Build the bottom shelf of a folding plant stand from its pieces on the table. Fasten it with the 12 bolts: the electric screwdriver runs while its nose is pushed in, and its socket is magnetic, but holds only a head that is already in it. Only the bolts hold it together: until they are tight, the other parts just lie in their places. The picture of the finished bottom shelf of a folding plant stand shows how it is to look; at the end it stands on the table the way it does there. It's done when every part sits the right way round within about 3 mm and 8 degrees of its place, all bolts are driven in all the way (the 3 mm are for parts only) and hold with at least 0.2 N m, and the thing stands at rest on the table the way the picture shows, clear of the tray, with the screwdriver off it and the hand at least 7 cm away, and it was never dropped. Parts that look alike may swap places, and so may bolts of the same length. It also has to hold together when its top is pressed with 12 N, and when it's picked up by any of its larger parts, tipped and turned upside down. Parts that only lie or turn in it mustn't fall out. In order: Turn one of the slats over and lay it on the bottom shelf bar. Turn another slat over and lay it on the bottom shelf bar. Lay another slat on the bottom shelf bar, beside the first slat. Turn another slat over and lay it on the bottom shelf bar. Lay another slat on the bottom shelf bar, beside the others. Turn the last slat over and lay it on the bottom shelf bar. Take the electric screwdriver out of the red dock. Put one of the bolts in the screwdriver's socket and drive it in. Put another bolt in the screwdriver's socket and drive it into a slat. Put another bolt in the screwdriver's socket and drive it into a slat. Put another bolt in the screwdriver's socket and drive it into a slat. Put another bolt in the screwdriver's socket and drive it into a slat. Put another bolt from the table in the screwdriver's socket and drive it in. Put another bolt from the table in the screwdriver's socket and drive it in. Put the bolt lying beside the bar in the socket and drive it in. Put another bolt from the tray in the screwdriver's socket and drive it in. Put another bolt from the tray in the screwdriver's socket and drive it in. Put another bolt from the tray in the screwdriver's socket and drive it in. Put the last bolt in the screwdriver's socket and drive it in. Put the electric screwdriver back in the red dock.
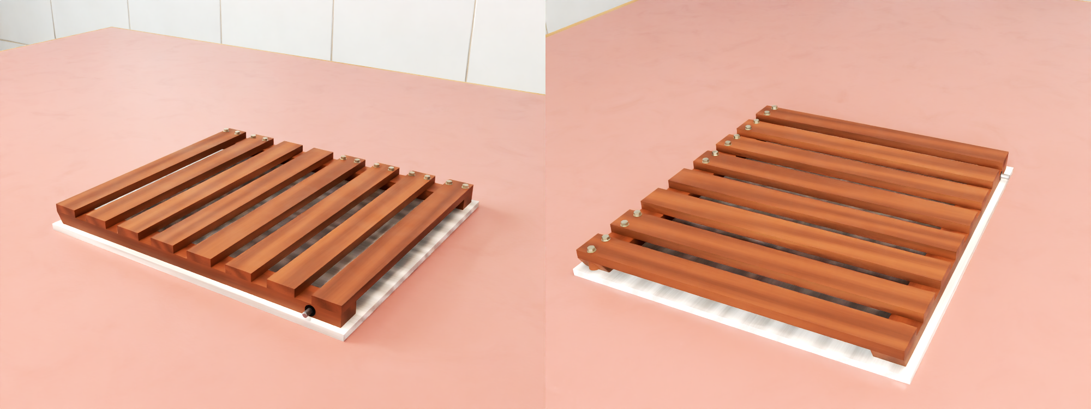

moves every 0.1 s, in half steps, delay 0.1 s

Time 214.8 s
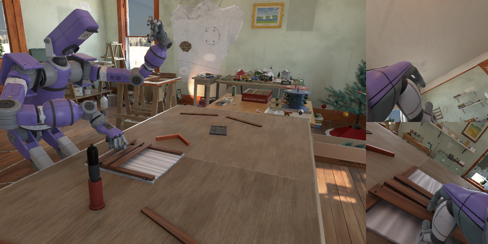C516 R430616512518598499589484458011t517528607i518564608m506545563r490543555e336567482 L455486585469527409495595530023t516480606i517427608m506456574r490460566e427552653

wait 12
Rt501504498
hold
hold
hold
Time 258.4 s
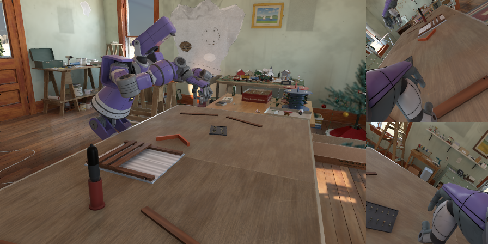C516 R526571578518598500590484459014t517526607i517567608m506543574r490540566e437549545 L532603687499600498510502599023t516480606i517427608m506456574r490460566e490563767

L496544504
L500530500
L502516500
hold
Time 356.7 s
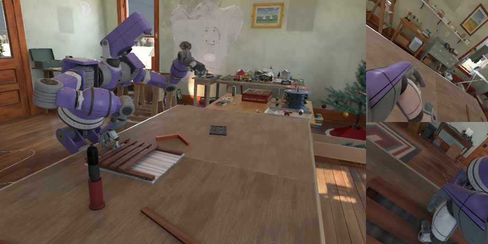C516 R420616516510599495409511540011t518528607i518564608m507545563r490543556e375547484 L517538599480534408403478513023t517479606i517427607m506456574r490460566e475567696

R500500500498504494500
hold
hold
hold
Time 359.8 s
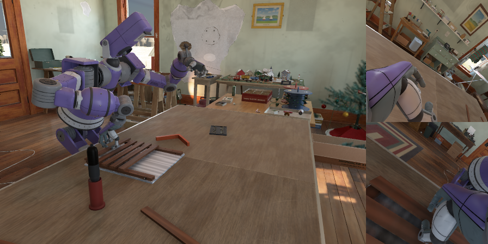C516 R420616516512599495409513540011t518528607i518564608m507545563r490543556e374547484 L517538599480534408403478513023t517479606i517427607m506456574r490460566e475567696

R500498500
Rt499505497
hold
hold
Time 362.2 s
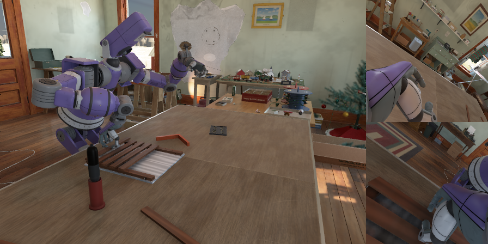C516 R420616516513599495409514540011t517528607i518564608m507545563r490543556e374547484 L517538599480534408403478513023t517479606i517427607m506456574r490460566e475567696

R500502498500500502500
R500504498
R502504500
hold
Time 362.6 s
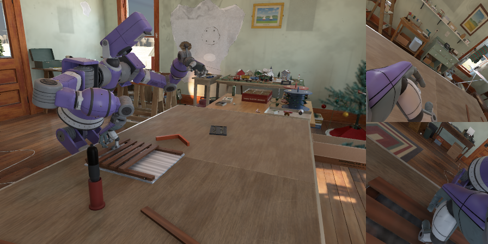C516 R420616515511599495409512540011t517528607i518564608m507545563r490543556e375547484 L517538599480534408403478513023t517479606i517427607m506456574r490460566e475567696

R500502500
hold
hold
R500500500
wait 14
R500502502502498500500
hold
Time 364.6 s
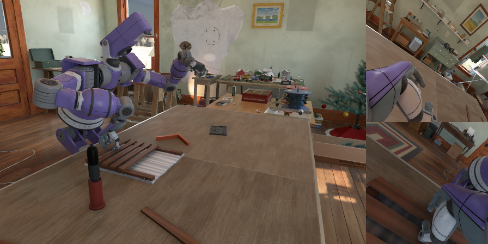C516 R420617515511599495409512540011t517528607i518564608m507545563r490543556e375548484 L517538599480534408403478513023t517479606i517427607m506456574r490460566e475567696

hold
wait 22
R498500500
hold
Rt499504498
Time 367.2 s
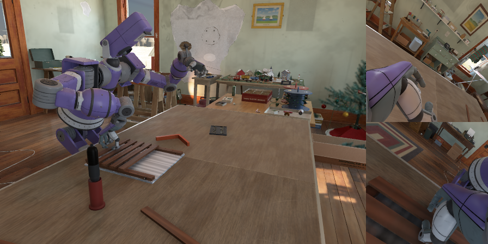C516 R420617516511599496409512539011t517528607i518564608m507545563r490543556e375548484 L517538599480534408403478513023t517479606i517427607m506456574r490460566e475567696

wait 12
Ri502493496
hold
hold
hold
hold
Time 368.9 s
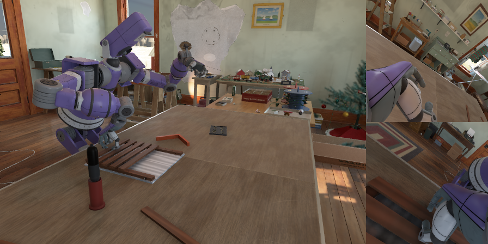C516 R420617516511599496409512539011t517528607i518564608m507545563r490543556e375548484 L517538599480534408403478513023t517479606i517427607m506456574r490460566e475567696

R500502500
R502502500
R502502500
Rt501506497i500493498
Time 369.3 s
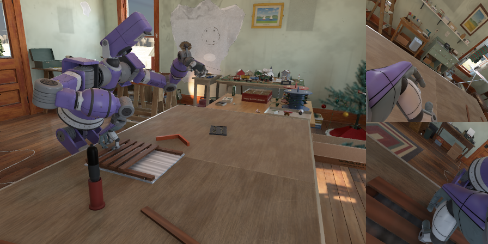C516 R420617516511599496409512539011t517528607i519564607m507545563r490543556e375548484 L516538599480534408403478513023t517479606i517427607m506456574r490460566e475567696

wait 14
Rt500505497
hold
hold
hold
hold
hold
hold
hold
Rt500504498i501494498
Rt500503498i501495498
Rt500502499m500500501r500500501
Rt500501499i501496499m500500502r500499502
Ri501497499
Rt500501500i500499500m500500499r500500499
Rt500499500i500501500
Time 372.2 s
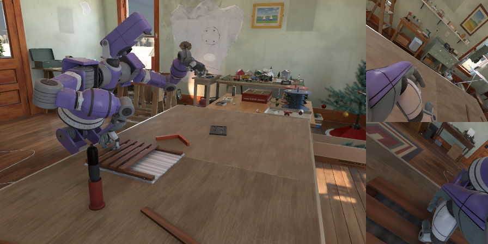C516 R420617516511599496409512539011t517528607i518564608m507545564r490542557e375548484 L516538599480534408403478513023t517479606i517427607m506456574r490460566e475567696

Rt499498500i499502500
Rt499497500i499503500
hold
Rt500497501
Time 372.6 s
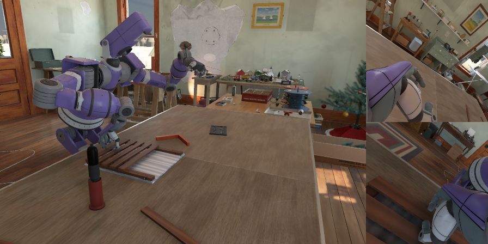C516 R420617516511599496409512539013t517528606i517566608m507545563r490543556e375548484 L516538599480534408403478513023t517479606i517427607m506456574r490460566e475567696

Rt500497501
hold
R500500500
Rt500497501
hold
hold
hold
hold
Rt500499501
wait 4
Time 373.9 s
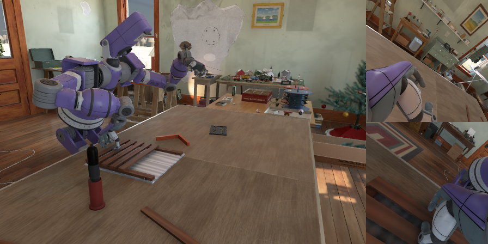C516 R420617516512599496409512539016t517525607i517567608m507545563r490543556e375548484 L516538599480534408403478513023t517479606i517427607m506456574r490460566e475567696

hold
hold
hold
hold
hold
hold
hold
hold
hold
Rt500499500
hold
hold
hold
hold
hold
hold
Rt500500501
hold
hold
hold
hold
hold
Rt500499500
hold
hold
hold
hold
hold
hold
hold
hold
hold
hold
hold
hold
hold
hold
Rt500500499
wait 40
Rt499500500
R498500500
R498498502
R500496502t500500501
R500492500t501501501m500499505r500499505
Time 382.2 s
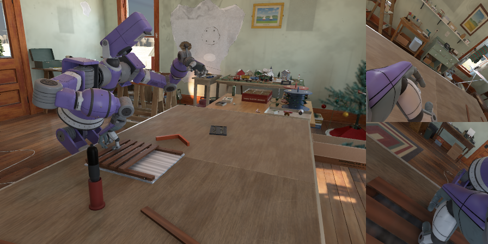C516 R420617516511599496409512539015t516525606i517567608m507545563r490543556e375548484 L517538599480534408403478513023t517479606i517427607m506456574r490460566e475567696

R500490500m500500506
R500488500t501501500i500501500m500501507r500499505
R500486500m500500506r500499505
R500480498m500499505r500499505
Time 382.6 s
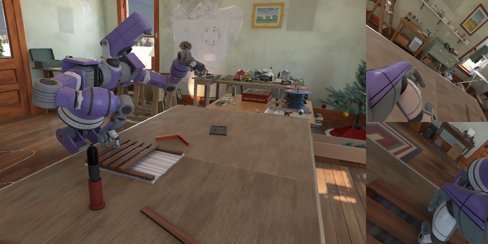C516 R420615516511599496409512539015t517526607i517567608m507544569r490542560e375547484 L517538599480534408403478513023t517479606i517427607m506456574r490460566e475567696

R502466498r500499504
R502444498
R500426500m500500501r500500501
R500416500
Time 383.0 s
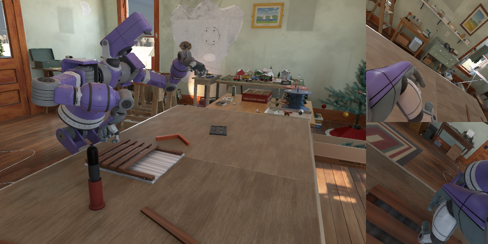C516 R420607516511599496409512539014t517526606i517568608m507543573r490540565e374545484 L517538599480534408403478513023t517479606i517427607m506456574r490460566e475567696

R500424500
R500444500
R500466500
R500486500
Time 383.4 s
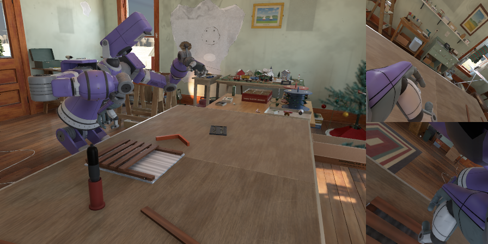C516 R420591516512599496409512539014t517526606i517568608m507543574r490540566e373542484 L517538599480534408403478513023t517479606i517427607m506456574r490460566e475567696

hold
hold
hold
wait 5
B500498500
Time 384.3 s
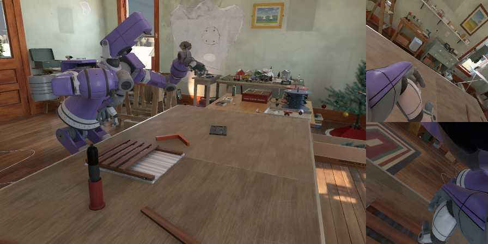C516 R420590516511599496409512539014t517526606i517568608m507543574r490540566e373542484 L517538599480534408403478513023t517479606i517427607m506456574r490460566e475567696

B501495500
B501492500
B501490500
B501488500
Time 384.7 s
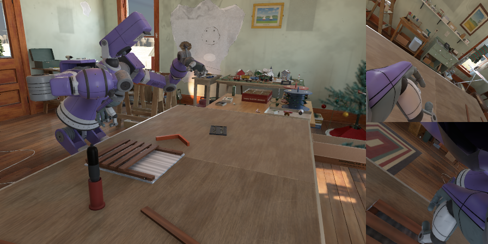C516 R419590513511599496409512539014t517526606i517568608m507543574r490540566e372542482 L516538597480534408403478513023t517479606i517427607m506456574r490460566e475567694

B501485500
B501483501
B502480501
B502478500
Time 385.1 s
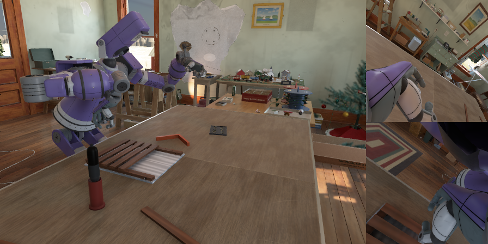C516 R417590507511599496409512539014t517526606i517568608m507543574r490540566e371542476 L514538591480534408403478513023t517479606i517427607m506456574r490460566e472567688

B502477500
B503474500
B503472501
B503471501
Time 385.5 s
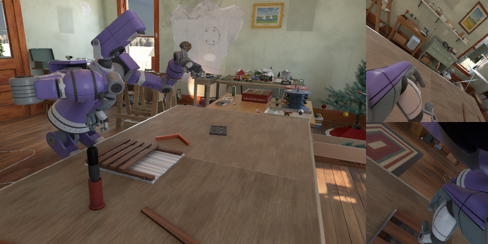C516 R414590497511599496409512539014t517526606i517568608m507543574r490540566e368542466 L511538581480534408403478513023t517479606i517427607m506456574r490460566e469567679

B503470501
B503467500
B503466500
B503465500
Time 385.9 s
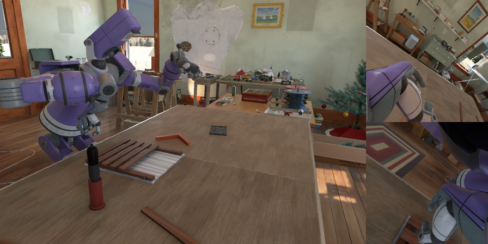C516 R410590484511599496409512539014t517526606i517568608m507543574r490540566e364542453 L506538568480534408403478513023t517479606i517427607m506456574r490460566e465567666

B504463501
B504463501
B504461501
B503461500
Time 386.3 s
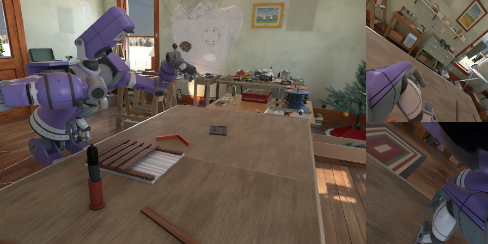C516 R406590469511599496409512539014t517526606i517568608m507543574r490540566e359542438 L502538553480534408403478513023t517479606i517427607m506456574r490460566e460567651

B503460500
B504460501
B504460501
B504459501
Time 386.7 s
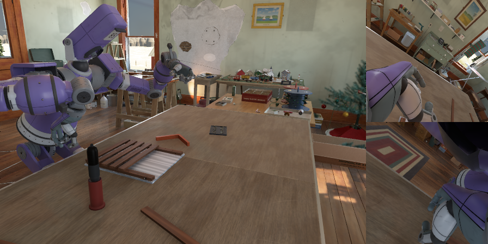C516 R401590452511599496408512538014t517526606i517568608m507543574r490540566e354542422 L496538537480534408403478513023t517479606i517427607m506456574r490460566e455567635

B504459501
B504460501
B504461500
B503462500
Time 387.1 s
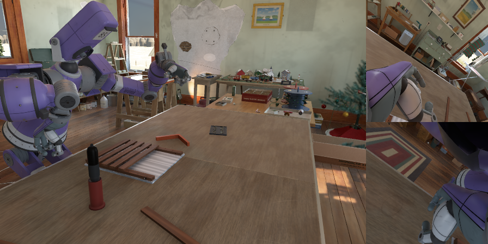C516 R396590437511599496408512538014t517526606i517568608m507543574r490540566e349542405 L492538522481534408403478512023t517479606i517427607m506456574r490460566e449567618

B503462501
B504462501
B504463500
B503465500
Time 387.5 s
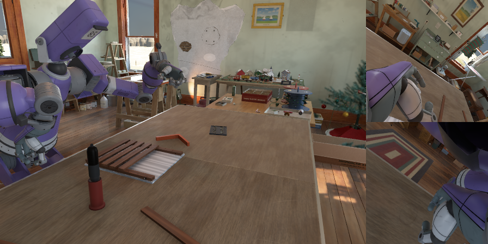C516 R391590420511599496408512538014t517526606i517568608m507543574r490540566e345542389 L486538504481534408403478512023t517479606i517427607m506456574r490460566e444567602

B503466501
B503467501
B503468500
B503470500
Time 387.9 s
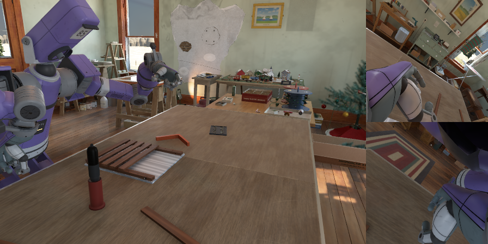C516 R387590406511599496408512538014t517526606i517568608m507543574r490540566e341542375 L482538491481534408403478512023t517479606i517427607m506456574r490460566e440567588

B503472501
B503474501
B502476500
B502479500
